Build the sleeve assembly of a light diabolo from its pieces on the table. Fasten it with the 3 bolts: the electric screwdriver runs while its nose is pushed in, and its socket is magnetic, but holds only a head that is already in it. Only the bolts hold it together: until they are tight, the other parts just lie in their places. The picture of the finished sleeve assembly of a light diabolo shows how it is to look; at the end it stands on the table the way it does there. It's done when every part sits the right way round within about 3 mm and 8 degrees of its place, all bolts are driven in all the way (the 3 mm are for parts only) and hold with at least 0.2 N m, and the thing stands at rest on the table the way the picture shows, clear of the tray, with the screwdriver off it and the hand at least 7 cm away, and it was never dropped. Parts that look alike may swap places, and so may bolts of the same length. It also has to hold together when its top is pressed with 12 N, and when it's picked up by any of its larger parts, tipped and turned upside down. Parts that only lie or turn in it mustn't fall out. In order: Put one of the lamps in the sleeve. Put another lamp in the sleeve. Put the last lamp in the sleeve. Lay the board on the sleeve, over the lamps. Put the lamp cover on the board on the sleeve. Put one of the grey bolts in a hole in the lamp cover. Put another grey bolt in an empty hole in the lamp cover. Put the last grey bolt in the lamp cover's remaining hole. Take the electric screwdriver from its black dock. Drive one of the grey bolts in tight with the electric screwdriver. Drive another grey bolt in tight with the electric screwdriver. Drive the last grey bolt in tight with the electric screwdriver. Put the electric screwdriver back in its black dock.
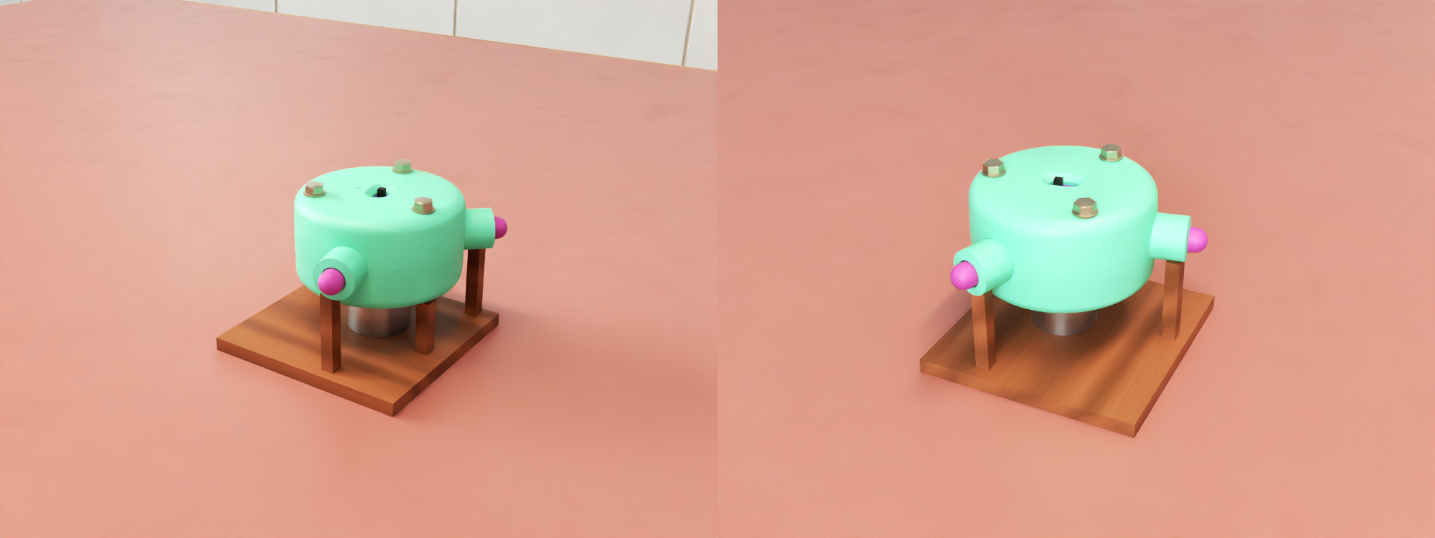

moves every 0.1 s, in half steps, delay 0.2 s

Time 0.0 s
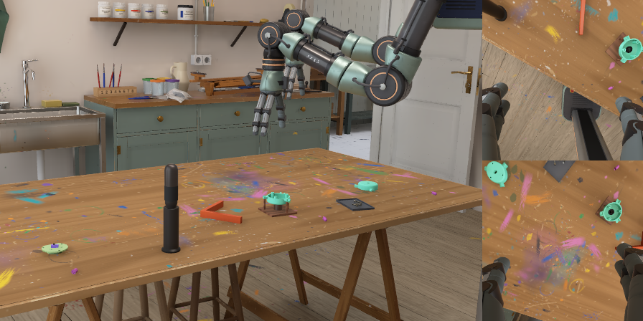C513 R543556758501600500456500410126t500425646i512574647m488574647e613519727 L520567651500600500544500590126t500575645i512426647m488426647e587535617

R503498499 L503498499
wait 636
B499500494
B497501482
B494502466
B492503452
B490503441
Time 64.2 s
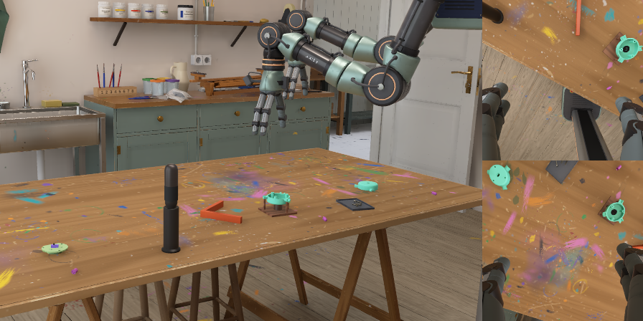C513 R547556761501600500453500412126t500425646i512574647m488574647e615519727 L520568654500600500547500588126t500575645i512426647m488426647e587535618

B489504431
B488504426
B488505425
B488505427
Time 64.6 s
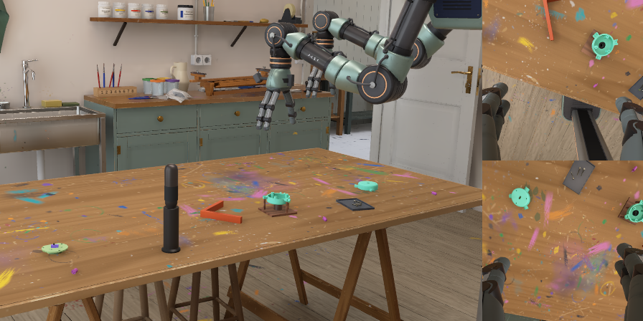C513 R572556775501600500438500421126t500425646i512574647m488574647e631520729 L527567675500600500562500579126t500575645i512426647m488426647e586535627

B489504433
B490503442
B492502455
B495502470
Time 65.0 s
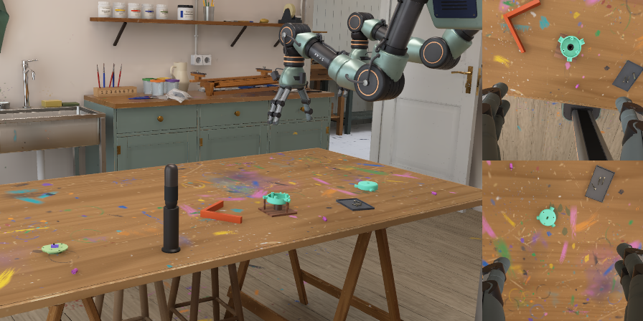C513 R602556785500600500424500436126t500425646i512574647m488574647e651519728 L538567696500600500576500564126t500575645i512426647m488426647e586535637

B498501485
hold
hold
hold
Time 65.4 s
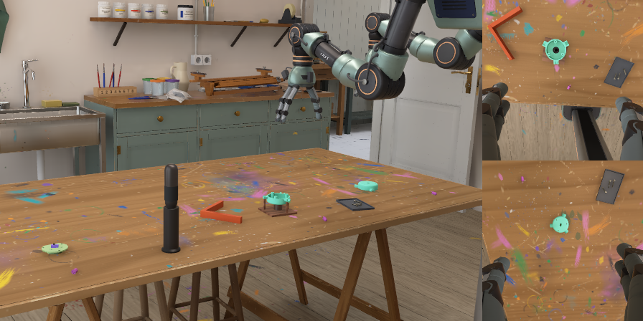C513 R614556787500600500419500442126t500425646i512574647m488574647e660519727 L543567703500600500581500558126t500575645i512426647m488426647e587535642

hold
hold
hold
hold
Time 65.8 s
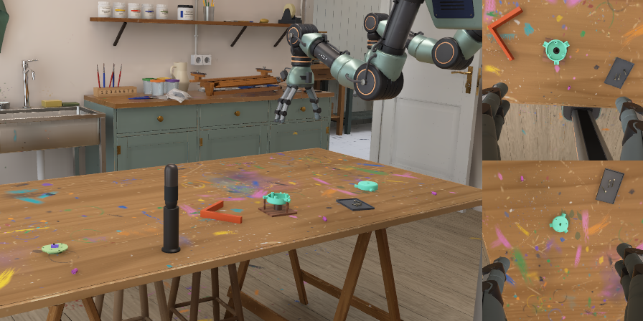C513 R613556787501600500419500441126t500425646i512574647m488574647e660519727 L542568703500600500581500559126t500575645i512426647m488426647e587535642

hold
hold
hold
hold
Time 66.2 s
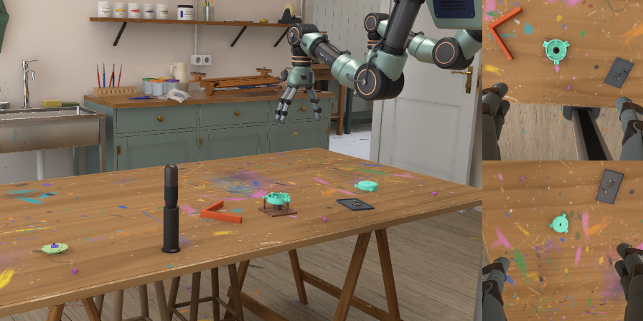C513 R613556787501600500419500441126t500425646i512574647m488574647e660519727 L543567703500600500581500559126t500575645i512426647m488426647e587535642

hold
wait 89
R501502498 L501502498
R501514498e499512502 L501514498e497514503
R503526497e499528502 L503528499e499530504
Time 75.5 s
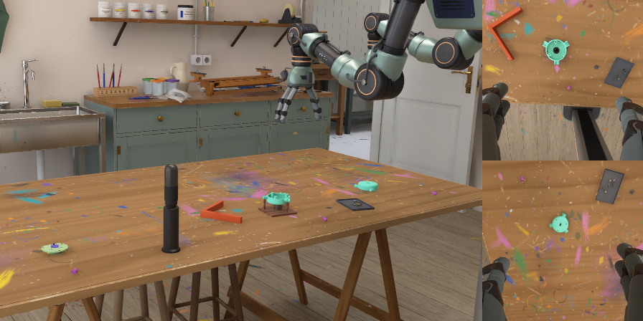C513 R613556787501600500419500441126t500425646i512574647m488574647e660519727 L543567703500600500581500559126t500575645i512426647m488426647e587535642

R503538497e499542504 L503538497e499542504
R503548499e499548504 L503546499e499550504
R501556498e499556504 L501556498e497558503
R501562498e499566504 L501564498e497568503
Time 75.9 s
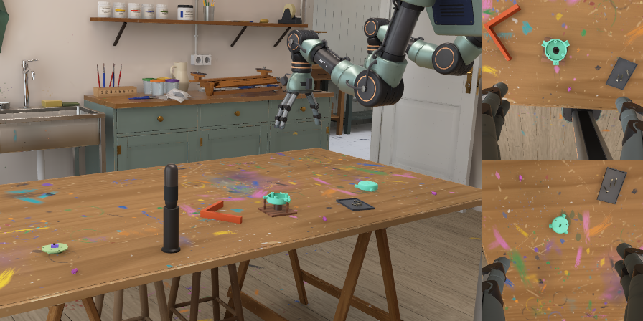C513 R614561787501600500419500441126t500425646i512574647m488574647e660525726 L543573703500600500581500559126t500575645i512426647m488426647e587540642

R501568498e496576505 L501570498e496578505
R503570499e495582507 L501568498e495586507
R503570499e495590509 L503568499e495596509
R501566498e492596510 L503566499e491602512
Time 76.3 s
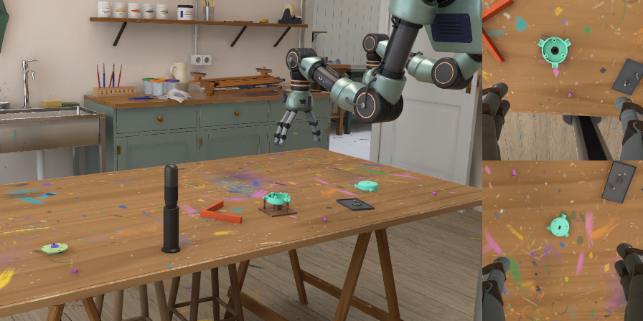C513 R613575787500600500419500441126t500425646i512574647m488574647e661536726 L543587703500600500581500559126t500575645i512426647m488426647e587551641

R500560500e489598513 L503562499e491606514
R500552500e488596515 L501554498e490606516
R500544500e486592514 L501544498e487602517
R501530498e486582514 L501530498e487592517
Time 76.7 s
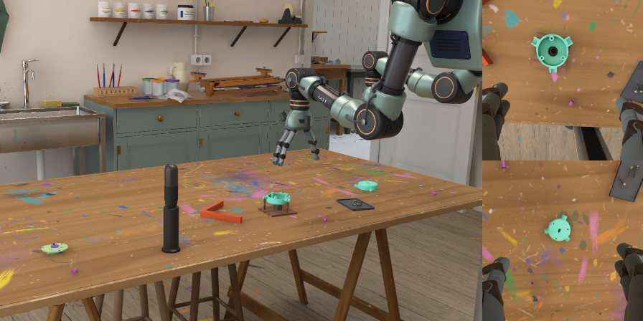C513 R614589787500600500419500441126t500425646i512574647m488574647e662547725 L543601703500600500581500559126t500575645i512426647m488426647e588561640

R501518498e486568514 L501518498e489578517
Re488550515 Le490558516
Re489532513 Le491540514
hold
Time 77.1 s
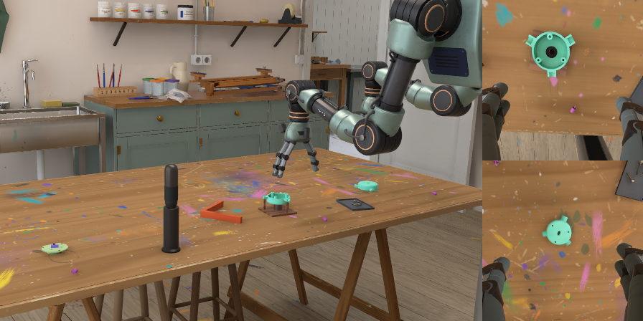C513 R614597787500600500419500441126t500425646i512574647m488574647e661556725 L543608703500600500581500559126t500575645i512426647m488426647e588571640

hold
hold
hold
hold
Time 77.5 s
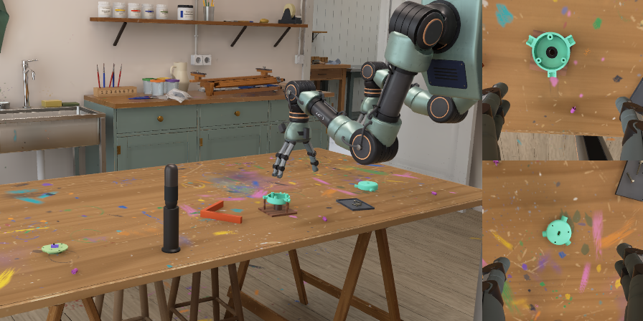C513 R613597787500600500419500441126t500425646i512574647m488574647e660561727 L542608703500600500581500559126t500575645i512426647m488426647e587576642

hold
hold
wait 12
L499500504
L492500510t500497500i500503500m500503500
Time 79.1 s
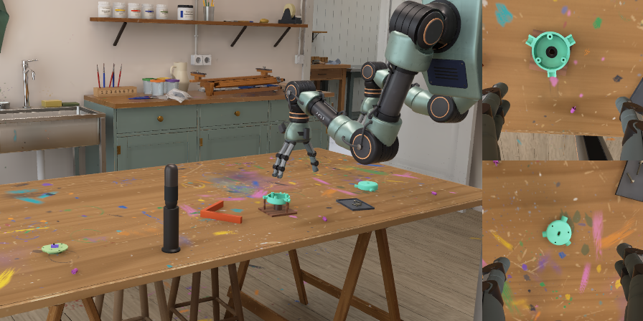C513 R614597787501600500419500441126t500425646i512574647m488574647e660560727 L543608703500600500581500559126t500575645i512426647m488426647e587576642

L489500517500508500500t500489500i500511500m500511500
L488500521502518501500t500488500i500512500m500512500
L494506515502534501500t500490500i500511500m500511500
L502512505504552501500t500493500i500511500m500511500
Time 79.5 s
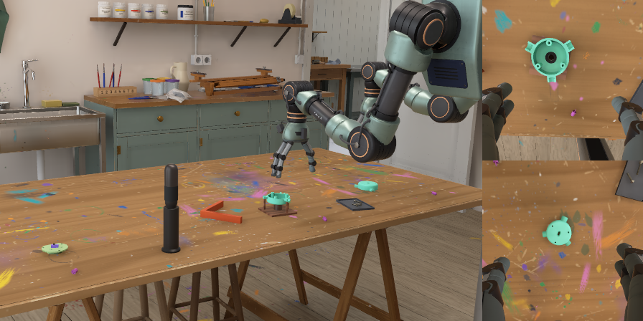C513 R614597787501600500419500441126t500425646i512574647m488574647e660561726 L541609706500600500583500555117t500568646i512434647m488434647e585575644

L513516494505568504500t500494500i500511500m500511500
L520518486505574504500t500494500i500511500m500511500
L521520482505578504500t500494500i500511499m500511499
L521520482505580504500t500493499i500511494m500511494
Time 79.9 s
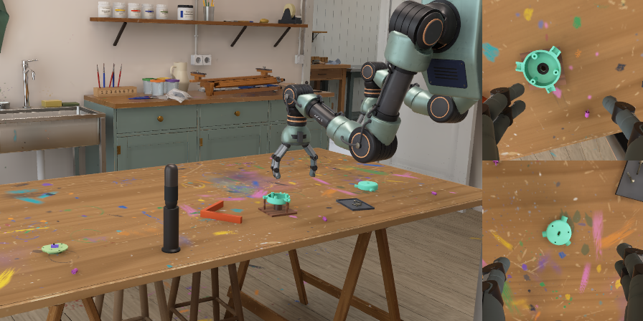C513 R614597787501600500419500441126t500425646i512574647m488574647e660561726 L542612707499600503598500519094t500558646i512447647m488447647e586576644

L522520480504582506500t500492499i500512489m500512489
L522520480502582505500t500491499i500513486m500513486
L520520480502580507500t500491495i500511489m500511489
L520520482504580508500t500491492i500510494m500510494
